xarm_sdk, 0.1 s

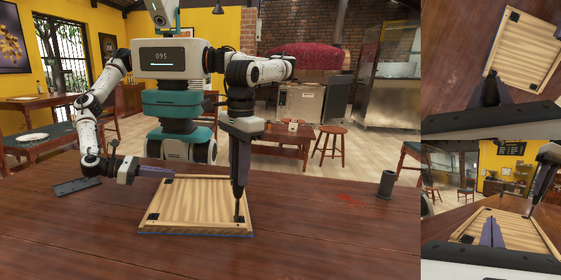R 409 136 77, -38 91 -19, 92 39 0, 2. L 536 384 161, -1 2 -100, -77 -64 0, 30. Base. Camera 1078 443 440, -92 -23 -31, -24 97 1
right.set_servo_cartesian([408.7, 136.1, 77.2, -179.8, -79.1, 112.6])
right.set_gripper_position(11)
left.set_servo_cartesian([535.5, 384.0, 161.3, -179.7, 1.0, -50.2])
left.set_gripper_position(199)
base.move(0.0, 0.0, 0.0)

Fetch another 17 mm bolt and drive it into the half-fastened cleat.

right.set_servo_cartesian([408.8, 136.3, 77.2, -179.8, -79.1, 112.5])
right.set_gripper_position(2)
left.set_servo_cartesian([534.6, 382.9, 159.3, -179.7, 1.3, -50.1])
left.set_gripper_position(0)
base.move(0.0, 0.1, 0.0)
